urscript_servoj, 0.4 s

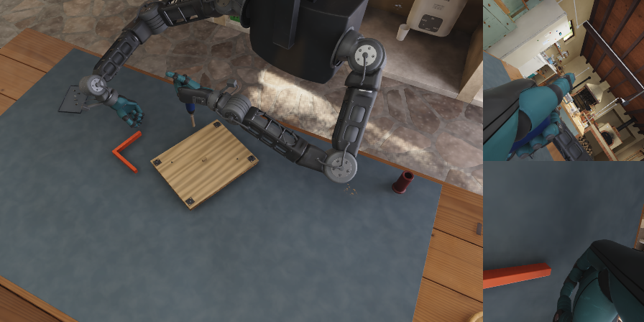R joints 35 64 -43 80 -77 98 -41, 461 -380 62, 15 83 -53, -74 -26 -62, 0, tips 18 39 106, 19 52 108, 7 44 67, -10 41 60. L joints 46 19 -68 116 51 -16 92, 348 -223 343, -47 -88 6, -88 47 -4, 0, tips 65 -96 79, 22 -36 72, 5 -36 73, -11 -34 71. Torso joints 306. Base. Camera 940 442 1172, -44 -32 -84, -58 81 0
servoj([0.6074, 1.1088, -0.7424, 1.3998, -1.3433, 1.7038, -0.7129]) # right
rq_move(255) # right
set_thumb([0.018, 0.039, 0.106]) # right
set_index([0.019, 0.052, 0.108]) # right
set_middle([0.007, 0.044, 0.067]) # right
set_ring([-0.010, 0.041, 0.060]) # right
servoj([0.8008, 0.3275, -1.1785, 2.0230, 0.8826, -0.2862, 1.6139]) # left
rq_move(255) # left
set_thumb([0.065, -0.096, 0.079]) # left
set_index([0.022, -0.036, 0.072]) # left
set_middle([0.005, -0.036, 0.073]) # left
set_ring([-0.011, -0.034, 0.071]) # left
set_torso([0.306])
set_base([0.000, 0.000, 0.0000])

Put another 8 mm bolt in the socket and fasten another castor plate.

servoj([0.5764, 1.0391, -0.7325, 1.4345, -1.1346, 1.7545, -0.4710]) # right
set_thumb([0.018, 0.041, 0.105]) # right
set_index([0.019, 0.050, 0.106]) # right
servoj([0.8050, 0.3283, -1.1780, 2.0240, 0.8830, -0.2917, 1.6142]) # left
set_thumb([0.064, -0.096, 0.079]) # left
set_index([0.022, -0.038, 0.068]) # left
set_middle([0.005, -0.040, 0.068]) # left
set_ring([-0.011, -0.035, 0.067]) # left
set_base([0.000, 0.000, -0.0005])
